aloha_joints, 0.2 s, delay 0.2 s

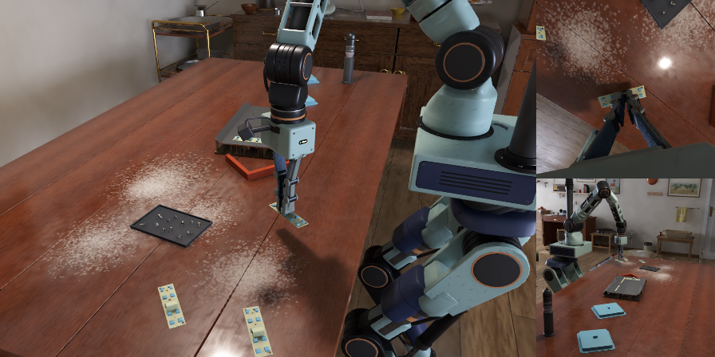R joints 14 41 58 129 -56 41 31, 329 214 75, 0 1 -100, 81 -59 0, 7. Torso joints 329. Base. Camera 107 933 554, 30 -82 -49, -94 -34 0
[0.242, 0.714, 1.010, 2.254, -0.980, 0.719, 0.548, 0.05, 0.329, 0.000, 0.000, 0.000]

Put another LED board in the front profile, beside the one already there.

[0.549, 0.724, 1.095, 2.230, -0.964, 0.799, 0.125, 0.00, 0.330, 0.000, 0.000, 0.000]
